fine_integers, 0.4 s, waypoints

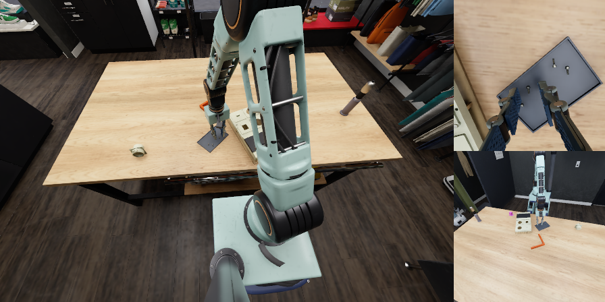R 455 128 797, -1 0 -100, -33 94 0, 31. Base. Camera -14 129 1428, 50 -5 -87, -9 -100 0
45466,12778,79742,5202,-30927,10,3100,0,0,0

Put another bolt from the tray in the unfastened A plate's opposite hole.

45527,12724,79502,5126,-30934,4,2101,-2,20,0
